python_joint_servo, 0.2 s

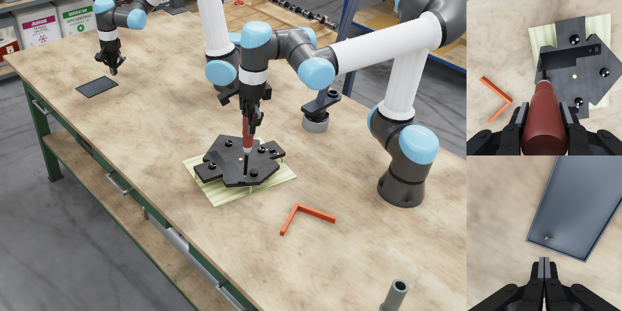R joints -56 13 122 135 91 96, 430 -744 59, -2 -1 -100, 46 -89 0, 0. L joints 25 2 100 102 90 3, 454 87 269, 0 0 -100, -38 -93 0, 36. Camera 1241 849 1063, -53 -55 -64, -74 67 4
right.servo_j([-0.983, 0.232, 2.122, 2.348, 1.591, 1.677])
right.gripper.move(0.000)
left.servo_j([0.439, 0.034, 1.739, 1.772, 1.573, 0.053])
left.gripper.move(0.036)

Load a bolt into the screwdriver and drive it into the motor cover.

right.servo_j([-0.984, 0.234, 2.123, 2.352, 1.590, 1.677])
left.servo_j([0.439, 0.035, 1.735, 1.766, 1.573, 0.053])
left.gripper.move(0.000)
